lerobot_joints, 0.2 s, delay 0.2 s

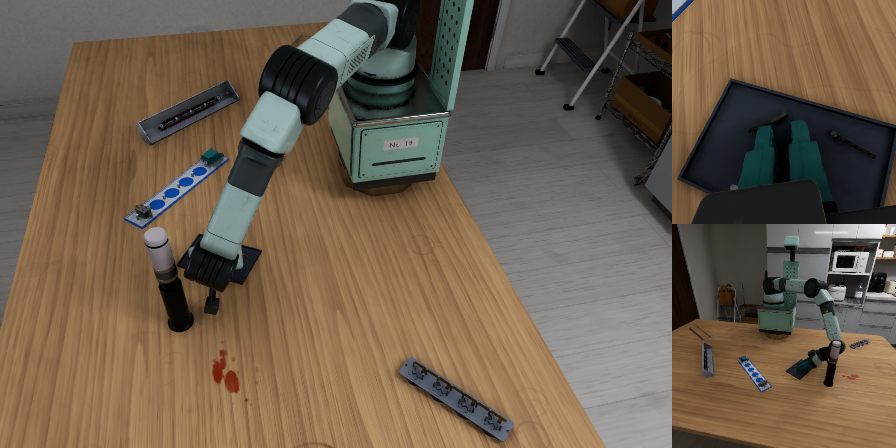R joints -53 80 -13 66 -19 74 150, 399 219 22, -2 -76 -65, -100 4 -1, 13. Camera 345 1025 859, -17 -70 -70, -98 22 2
{"j1.pos": -52.8, "j2.pos": 79.8, "j3.pos": -12.6, "j4.pos": 66.2, "j5.pos": -18.7, "j6.pos": 74.1, "j7.pos": 150.5, "grip.pos": 14}

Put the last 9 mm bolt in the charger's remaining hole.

{"j1.pos": -52.8, "j2.pos": 79.8, "j3.pos": -12.6, "j4.pos": 66.2, "j5.pos": -18.7, "j6.pos": 74.1, "j7.pos": 150.5, "grip.pos": 0}
